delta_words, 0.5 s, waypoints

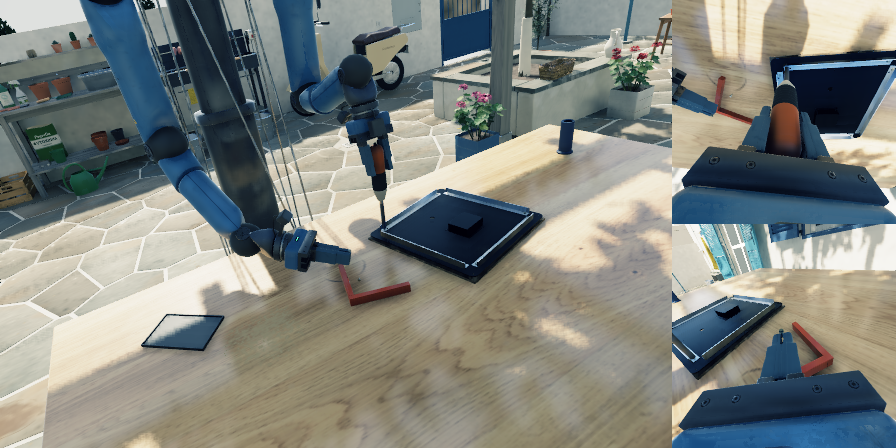R -63 506 752, 96 23 -19, -19 -1 -98, 2. L 41 388 934, 11 97 -20, 88 -1 47, 38. Base. Camera 1342, -8 49 87, 99 16 0

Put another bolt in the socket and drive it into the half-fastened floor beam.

R right 1 down 1 near 1 open 2 L down 6 tipaway 0 close 8 B500500500
